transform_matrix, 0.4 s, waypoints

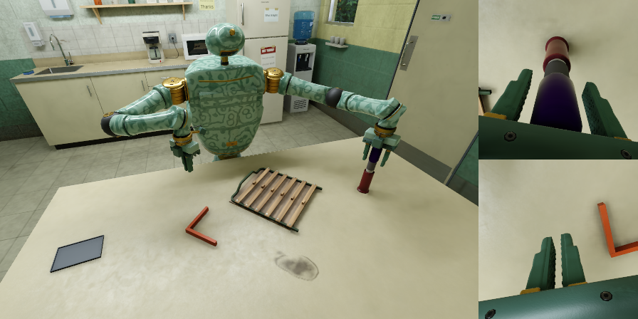R 430 -233 172, -1 0 -100, 77 64 0, 9. L 581 494 161, 0 1 -100, 87 50 0, 58. Base. Camera 1193 -207 692, -81 19 -55, 25 97 -3
right matrix: -0.641 0.767 -0.006 0.430 0.767 0.641 0.001 -0.233 0.004 -0.004 -1.000 0.172; gripper: 0.009
left matrix: -0.496 0.868 -0.004 0.581 0.868 0.496 0.009 0.494 0.009 0.001 -1.000 0.161; gripper: 0.058
base: 0.000 0.000 0.000

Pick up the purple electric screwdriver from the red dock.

right matrix: -0.641 0.767 -0.006 0.429 0.767 0.641 0.000 -0.233 0.004 -0.004 -1.000 0.172
left matrix: -0.497 0.868 -0.001 0.581 0.868 0.497 0.009 0.494 0.008 0.003 -1.000 0.155
